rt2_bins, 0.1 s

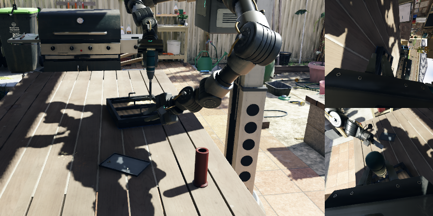R 365 141 265, 0 77 -64, 100 0 0, 36. L 383 337 103, 71 -50 -48, 20 -51 83, 16. Base. Camera 407 1458 543, -7 -94 -34, -100 7 2

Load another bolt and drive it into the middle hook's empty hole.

0 128 128 122 128 128 128 194 134 135 127 115 153 146 224 128 128 128
